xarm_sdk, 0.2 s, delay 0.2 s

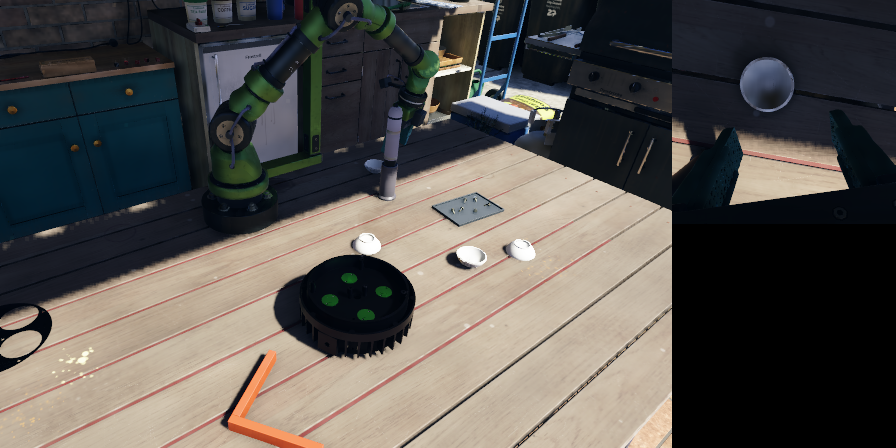R 39 432 89, -22 -8 -97, -34 94 0, 76. Camera 861 -393 590, -66 51 -55, 59 80 4
arm.set_servo_cartesian([39.1, 431.8, 88.6, -180.0, -13.4, -160.0])
arm.set_gripper_position(687)

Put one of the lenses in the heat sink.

arm.set_servo_cartesian([11.0, 404.6, 71.2, -179.8, -14.1, -160.2])
